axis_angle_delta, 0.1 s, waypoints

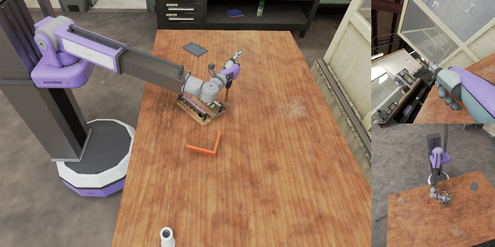R 826 -76 1027, -9 100 -2, 99 9 8, 0, tips 65 95 80, 22 31 65, 5 29 67, -11 29 68, -28 37 72. Base. Camera 653 -1021 1655, -1 66 -75, 100 2 0

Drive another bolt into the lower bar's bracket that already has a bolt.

position: 0.2 -0.6 -0.8; rotation: -0.23 0.43 -0.87 0.5; thumb: 0.0 0.1 0.0; index: 0.0 0.1 -0.5; middle: 0.0 0.2 -0.6; ring: 0.0 0.1 -0.7; little: 0.0 0.0 -0.2
base: 0.0 0.0 0.0
